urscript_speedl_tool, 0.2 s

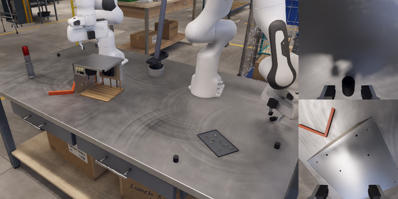R -300 385 1268, 0 100 0, 86 0 50, 60. L 563 621 982, -17 98 -5, 30 0 -95, 38. Camera 1408, 0 48 88, 100 0 0

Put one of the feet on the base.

speedl(in_tool([0.000, 0.000, 0.000, 0.00, 0.00, 0.00]), a=5) # right
rq_move(65) # right
speedl(in_tool([0.005, 0.000, 0.032, 0.00, 0.00, 0.00]), a=5) # left
rq_move(133) # left
